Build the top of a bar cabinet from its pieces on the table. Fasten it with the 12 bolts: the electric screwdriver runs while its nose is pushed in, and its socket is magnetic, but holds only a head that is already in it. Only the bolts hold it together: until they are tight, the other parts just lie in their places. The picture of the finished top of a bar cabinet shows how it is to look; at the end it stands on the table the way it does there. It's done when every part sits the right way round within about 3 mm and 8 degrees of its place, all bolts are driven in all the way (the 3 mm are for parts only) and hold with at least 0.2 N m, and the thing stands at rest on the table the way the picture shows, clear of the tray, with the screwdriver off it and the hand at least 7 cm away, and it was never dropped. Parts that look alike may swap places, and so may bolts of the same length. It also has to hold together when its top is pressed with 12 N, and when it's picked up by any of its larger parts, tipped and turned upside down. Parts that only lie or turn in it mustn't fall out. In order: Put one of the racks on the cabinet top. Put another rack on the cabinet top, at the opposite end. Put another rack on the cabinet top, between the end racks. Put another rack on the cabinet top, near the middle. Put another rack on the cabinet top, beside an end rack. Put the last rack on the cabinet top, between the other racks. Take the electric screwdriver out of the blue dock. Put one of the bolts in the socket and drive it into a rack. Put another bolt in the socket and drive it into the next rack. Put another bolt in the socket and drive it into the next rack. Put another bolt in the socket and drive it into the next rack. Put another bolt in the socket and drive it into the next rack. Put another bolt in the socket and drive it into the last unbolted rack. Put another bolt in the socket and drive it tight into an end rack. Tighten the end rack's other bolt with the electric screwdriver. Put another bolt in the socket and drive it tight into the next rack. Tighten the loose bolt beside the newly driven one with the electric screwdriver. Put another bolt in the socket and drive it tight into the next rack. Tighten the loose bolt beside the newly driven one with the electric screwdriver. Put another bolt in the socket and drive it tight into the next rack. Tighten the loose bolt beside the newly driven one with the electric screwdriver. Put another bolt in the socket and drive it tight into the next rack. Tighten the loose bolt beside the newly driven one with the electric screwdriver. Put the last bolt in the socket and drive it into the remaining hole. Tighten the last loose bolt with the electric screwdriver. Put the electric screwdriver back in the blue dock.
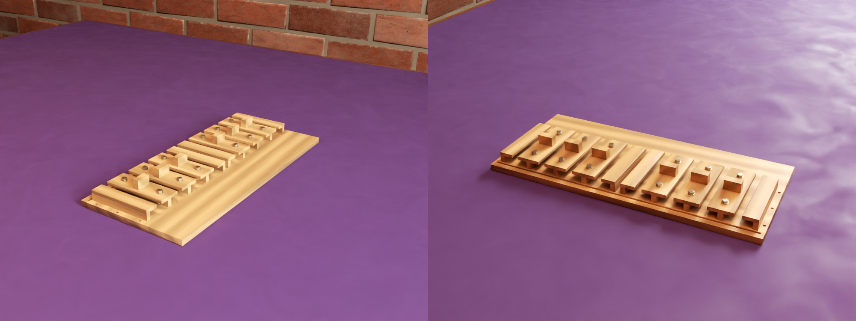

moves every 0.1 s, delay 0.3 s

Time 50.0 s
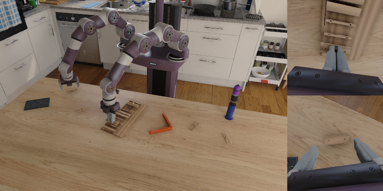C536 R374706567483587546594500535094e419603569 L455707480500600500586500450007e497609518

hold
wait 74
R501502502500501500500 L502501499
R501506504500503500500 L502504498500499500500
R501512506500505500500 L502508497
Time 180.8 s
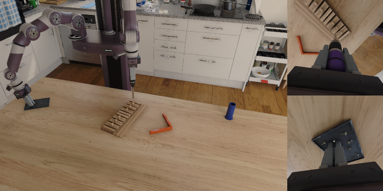C536 R321716530527596499505500600007e336609566 L485659519501600500489500599036e481547562

R501499501 L490497501499500505500
L486497502499500507500
R501496501 L481498502499500510500
R500492501 L476499502499500512500
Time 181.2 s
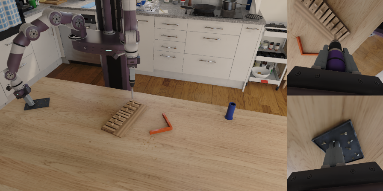C536 R321716530527596499505500600002e336609566 L483659519498600500489500599036e481547562

R502487500500502500500 L472499502498500513500
R506484499502506500500 L471499503498500514500
R513483496504513500500 L471500503498500515500
R521483494506520499500 L471501502498500516500
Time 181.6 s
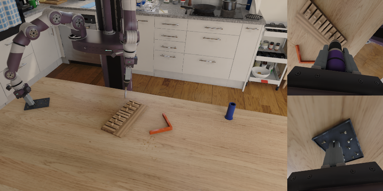C536 R321715530527596498506500600002e336606566 L474659519484599498488500599036e480547563

R528484492509528499500 L471503501498500516500
R534486490511535499500 L471504501498500515500
R538491489513541499500 L469504502498500515500
R541494489514545499500 L468505503498500515500
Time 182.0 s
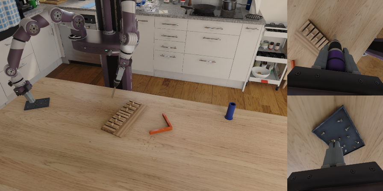C536 R327708528527596498528494596002e341599564 L461660520463593495488500599036e480550562

R542496489514546499500 L467506502499500515500
R541497490514547499500 L468507502499500514500
R540497490514547499500 L470509502499500512500
R539496491515547499500 L473510501498500510500
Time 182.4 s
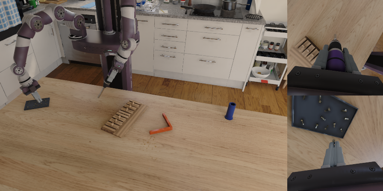C536 R344705523527596500577478559002e350593559 L448663520445583493489500599036e479556558

R539497492515546499500 L478509501499500507500
R540498493515546499500 L483508500499500505500
R541498495514547500500 L488506500
R541497496515547500500 L493505501
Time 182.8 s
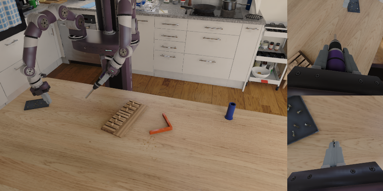C536 R360704519528596502596472492002e360591554 L435668520433573492489500599036e475564554

R540496497514545500500 L497502501
R539496498514543500500
R535497499512538500500 L500498502
R529498499510531500500
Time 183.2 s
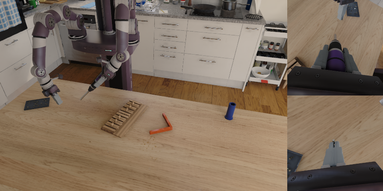C536 R377703516529596503567482428002e370589551 L430671519431572492489500599036e473567552

R522498500508523500500 L500498501500500501500
R515498500505516500500
R508499500503509500500
R503499501501504500500
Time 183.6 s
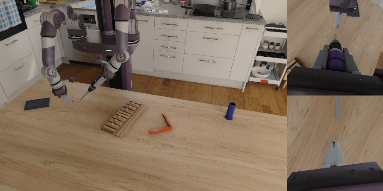C536 R391702515530595504523497403002e378588550 L430671519430571492489500599036e473567552

hold
hold
R500499501
hold
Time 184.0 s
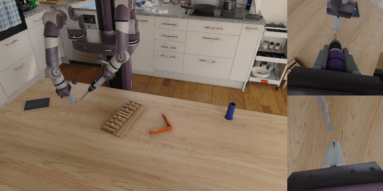C536 R394702515530595504511500401002e380588550 L430671519430571492489500599036e474567552

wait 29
R501499501
R504498501
R506498501
R506498501
R505497501
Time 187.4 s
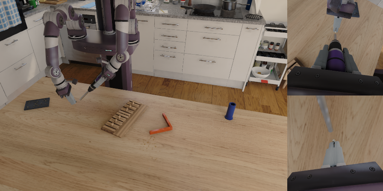C536 R395702515530595504511500401002e380588550 L430671519430571492489500599036e474567552

R505497501
R506497501
R506497501
R504496501
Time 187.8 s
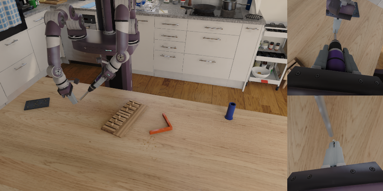C536 R398701515530595504511500401002e382587550 L430671519430571492489500599036e474567552

R502497501
R501497501
hold
R501498501
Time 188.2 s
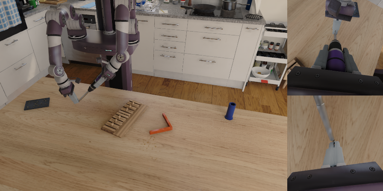C536 R399700515530595504511500401002e383586550 L430671519430571492489500599036e474567552

R501498501
R501498501
R501498501
R501498501
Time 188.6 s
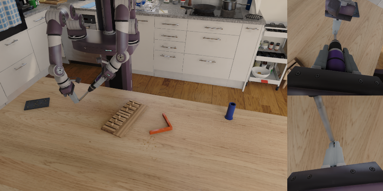C536 R400700515530595504511500401002e383586550 L430671519430571492489500599036e474567552

R500498501
hold
hold
hold
hold
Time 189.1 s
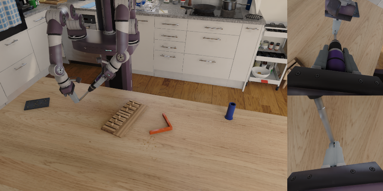C536 R400699515530595504511500401002e384586550 L430671519430571492489500599036e474567552

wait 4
R501499502
R501499504
R502499504
R502499504
hold
R500498503
R499497502
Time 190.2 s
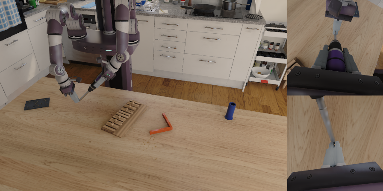C536 R400700516530595504511500401002e384585550 L431671519430571492489500599036e474566552

R498496501
R498496499
R500498497
R501499498
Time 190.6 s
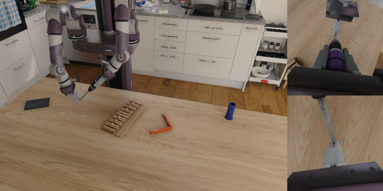C536 R400699516530595504511500401002e384585551 L431671519430571493489500599036e474567552

R502500500
R502500502
R501500504
R500499504
